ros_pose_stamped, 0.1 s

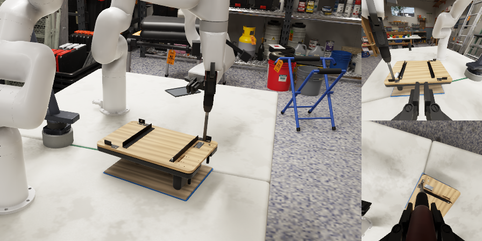R 503 3 278, 2 1 -100, 26 -97 0, 33. L 419 172 203, -26 -95 -18, -97 26 0, 8. Camera 670 -1010 610, -22 89 -40, 96 26 5
right_pose: {position: {x: 0.5025, y: 0.0029, z: 0.2779}, orientation: {x: -0.992, y: -0.129, z: -0.011, w: 0.002}}
right_gripper: {position: 0.0334}
left_pose: {position: {x: 0.4195, y: 0.1716, z: 0.2026}, orientation: {x: 0.468, y: -0.610, z: 0.389, w: 0.507}}
left_gripper: {position: 0.0080}

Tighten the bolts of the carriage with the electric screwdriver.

right_pose: {position: {x: 0.5015, y: 0.0025, z: 0.2785}, orientation: {x: -0.992, y: -0.129, z: -0.011, w: 0.004}}
right_gripper: {position: 0.0000}
left_pose: {position: {x: 0.4197, y: 0.1717, z: 0.2026}, orientation: {x: 0.469, y: -0.610, z: 0.388, w: 0.507}}
left_gripper: {position: 0.0090}
